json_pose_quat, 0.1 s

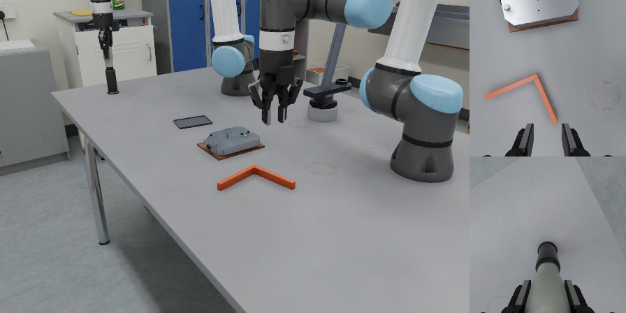R 496 -697 165, 0 -1 -100, -50 -86 1, 37. L 408 241 171, 0 0 -100, -98 17 0, 31. Camera 982 944 498, -50 -75 -44, -83 55 -1
{"right": {"position": [0.496, -0.697, 0.165], "rotation": [0.005, 0.966, -0.260, 0.001], "gripper": 0.037}, "left": {"position": [0.408, 0.241, 0.171], "rotation": [0.001, -0.643, 0.766, 0.002], "gripper": 0.031}}

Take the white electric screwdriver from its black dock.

{"right": {"position": [0.497, -0.696, 0.185], "rotation": [0.003, 0.966, -0.260, 0.001], "gripper": 0.027}, "left": {"gripper": 0.032}}
